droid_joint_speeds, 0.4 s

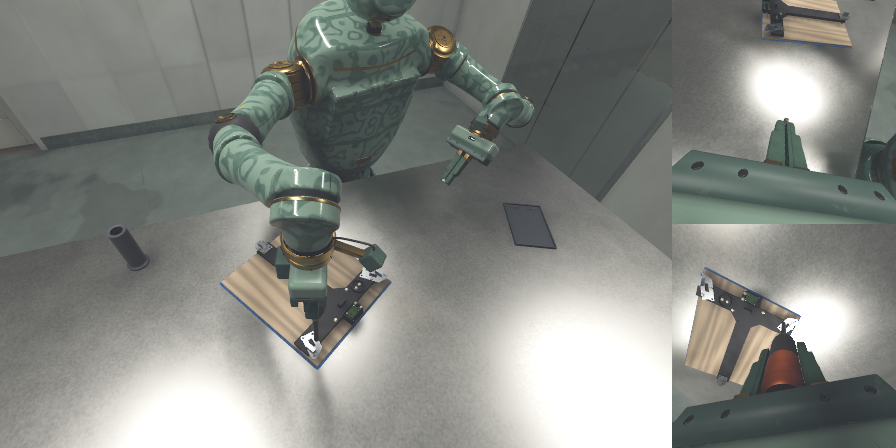R joints 119 44 -81 51 136 -136 -2, 655 -435 172, 0 -1 -100, 87 -50 0, 35. L joints 74 37 -50 124 107 -91 19, 480 32 97, 9 -67 -74, -99 -13 -1, 2. Torso joints 142. Base. Camera 911 -542 643, -59 34 -73, 50 87 0

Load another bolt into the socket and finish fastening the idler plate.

[0.00, 0.00, 0.00, 0.00, 0.00, 0.00, 0.00, 0.77, -0.01, 0.00, 0.00, 0.03, -0.03, 0.02, 0.04, 1.00, 0.000, 0.000, 0.000, 0.000]
